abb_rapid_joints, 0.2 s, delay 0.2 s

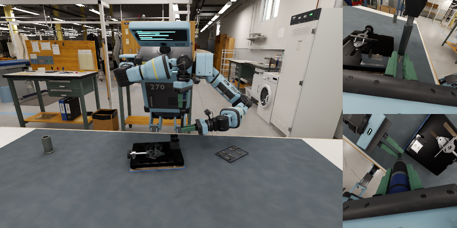R joints 115 -8 -76 84 86 -104 31, 417 120 999, 0 0 -100, 86 -51 0, 31. L joints 42 52 -38 109 -50 47 -86, 417 129 862, 9 -98 -15, -100 -9 -1, 13. Torso joints 405. Base. Camera 1337 122 1271, -94 -6 -33, -7 100 1
T_ROB_R: MoveAbsJ [114.7,-7.7,-75.6,83.6,86.3,-104.3,30.8], vmax, fine, tool0;
T_ROB_R: g_MoveTo 31.3;
T_ROB_L: MoveAbsJ [41.8,51.9,-38.0,108.8,-49.6,47.1,-86.4], vmax, fine, tool0;
T_ROB_L: g_MoveTo 12.9;
Set_torso [405.3];
Set_base [0.0,0.0,0.0];

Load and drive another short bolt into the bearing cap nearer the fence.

T_ROB_R: MoveAbsJ [118.6,-7.2,-77.3,81.0,90.2,-102.6,28.8], vmax, fine, tool0;
T_ROB_R: g_MoveTo 0.2;
T_ROB_L: MoveAbsJ [43.4,58.3,-38.2,110.8,-48.5,47.5,-78.0], vmax, fine, tool0;
T_ROB_L: g_MoveTo 12.7;
Set_torso [407.8];
Set_base [-0.1,0.1,0.0];
